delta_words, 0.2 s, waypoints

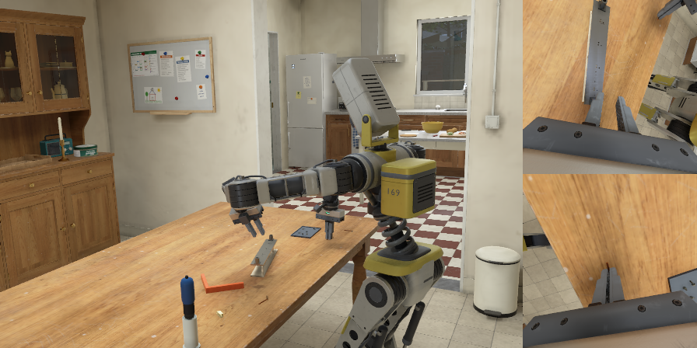R 260 674 2017, -6 100 -2, -83 -4 56, 2. L -33 559 1750, 39 88 28, 90 -30 -31, 23. Base. Camera 1481, -1 19 98, 100 4 0

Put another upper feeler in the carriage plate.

R left 17 up 14 near 23 ccw 19 tipleft 6 close 2 L right 15 up 6 away 13 tipnear 8 ccw 16 tipright 8 B499500500
